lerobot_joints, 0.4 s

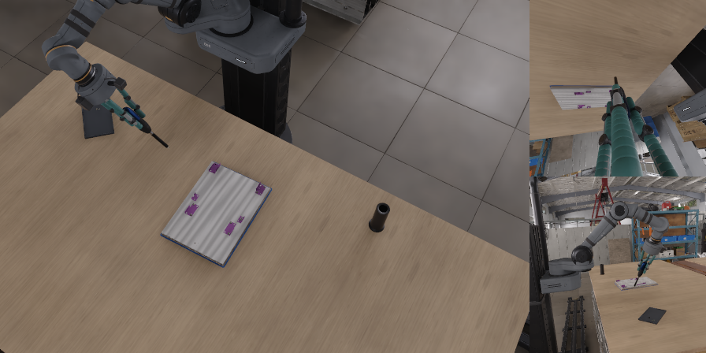R joints 39 -32 37 82 -4 96 -10, 534 -15 190, -23 44 -87, -59 -77 -24, 30. Torso joints 702. Base. Camera 1207 814 1475, -46 -27 -84, -52 85 2
{"j1.pos": 38.6, "j2.pos": -32.1, "j3.pos": 36.9, "j4.pos": 82.0, "j5.pos": -4.0, "j6.pos": 95.7, "j7.pos": -10.0, "grip.pos": 24, "t1.pos": 701.6, "forward.pos": 0.0, "left.pos": 0.0, "turn_left.pos": 0.0}

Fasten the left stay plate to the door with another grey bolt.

{"j1.pos": 23.9, "j2.pos": -34.7, "j3.pos": 35.0, "j4.pos": 76.7, "j5.pos": -13.9, "j6.pos": 93.6, "j7.pos": 14.7, "grip.pos": 8, "t1.pos": 701.7, "forward.pos": 0.0, "left.pos": 0.2, "turn_left.pos": 0.0}
